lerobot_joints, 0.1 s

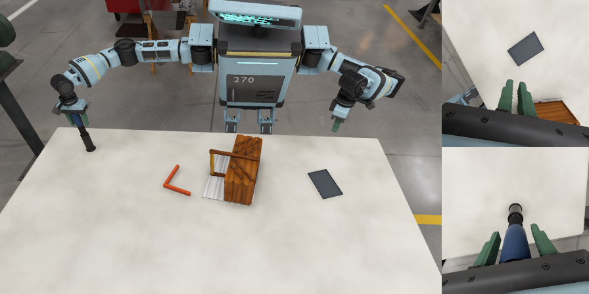R joints 97 91 -84 51 97 -82 -41, 288 -807 932, 0 0 -100, 0 -100 0, 56. L joints 95 63 -54 122 94 -111 118, 401 311 1052, 0 0 -100, 87 -49 0, 11. Torso joints 445. Base. Camera 1283 -98 1823, -70 -4 -71, -5 100 0
{"right_j1.pos": 96.5, "right_j2.pos": 90.9, "right_j3.pos": -84.4, "right_j4.pos": 50.6, "right_j5.pos": 96.5, "right_j6.pos": -82.5, "right_j7.pos": -40.9, "right_grip.pos": 51, "left_j1.pos": 94.6, "left_j2.pos": 62.6, "left_j3.pos": -54.0, "left_j4.pos": 122.0, "left_j5.pos": 94.3, "left_j6.pos": -111.3, "left_j7.pos": 118.1, "left_grip.pos": 10, "t1.pos": 445.1, "forward.pos": 0.0, "left.pos": 0.0, "turn_left.pos": 0.0}

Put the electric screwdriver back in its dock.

{"right_j1.pos": 97.6, "right_j2.pos": 91.2, "right_j3.pos": -82.8, "right_j4.pos": 51.0, "right_j5.pos": 94.8, "right_j6.pos": -84.5, "right_j7.pos": -40.7, "right_grip.pos": 51, "left_j1.pos": 94.6, "left_j2.pos": 62.7, "left_j3.pos": -53.9, "left_j4.pos": 122.1, "left_j5.pos": 94.4, "left_j6.pos": -111.3, "left_j7.pos": 118.1, "left_grip.pos": 10, "t1.pos": 445.1, "forward.pos": 0.0, "left.pos": -0.1, "turn_left.pos": 0.0}
